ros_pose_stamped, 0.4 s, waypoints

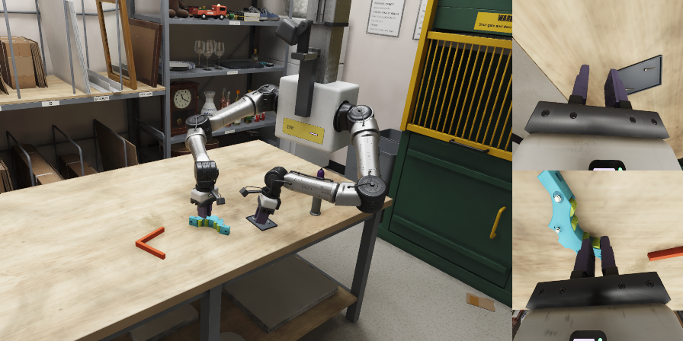R 591 -77 76, 0 0 -100, 100 0 0, 13. L 470 95 79, 18 -20 -96, -71 -70 1, 27. Base. Camera 1541 885 834, -73 -56 -39, -63 77 7
right_pose: {position: {x: 0.5915, y: -0.0772, z: 0.0764}, orientation: {x: -0.706, y: -0.709, z: 0.002, w: 0.002}}
right_gripper: {position: 0.0131}
left_pose: {position: {x: 0.4704, y: 0.0952, z: 0.0789}, orientation: {x: 0.914, y: -0.382, z: 0.120, w: 0.058}}
left_gripper: {position: 0.0268}
base: {forward: 0.0000, left: 0.0000, turn_left: 0.000}

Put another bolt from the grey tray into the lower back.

right_pose: {position: {x: 0.5912, y: -0.0771, z: 0.0763}, orientation: {x: -0.705, y: -0.709, z: 0.002, w: 0.001}}
left_pose: {position: {x: 0.4408, y: 0.0848, z: 0.0773}, orientation: {x: 0.999, y: -0.041, z: 0.012, w: 0.005}}
base: {forward: 0.0000, left: -0.0001, turn_left: 0.000}
